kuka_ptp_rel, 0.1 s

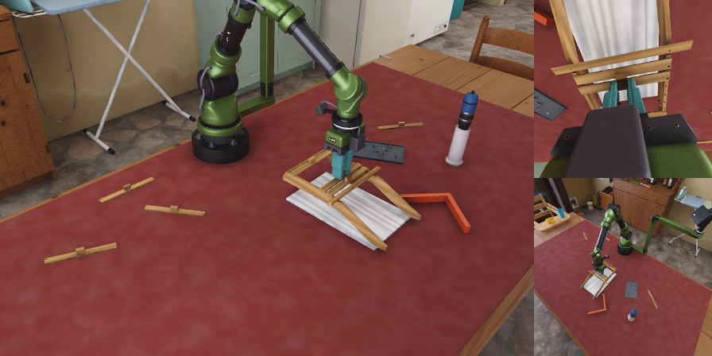R joints 5 24 15 105 -24 61 -5, 404 54 99, 0 0 -100, 5 -100 0, 17. Camera 985 -755 771, -59 56 -58, 69 73 1

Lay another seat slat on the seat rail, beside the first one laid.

PTP_REL {A1 -0.11, A2 -0.12, A3 -0.05, A4 0.18, A5 -0.06, A6 -0.29, A7 0.25}
GRIP(14.8)
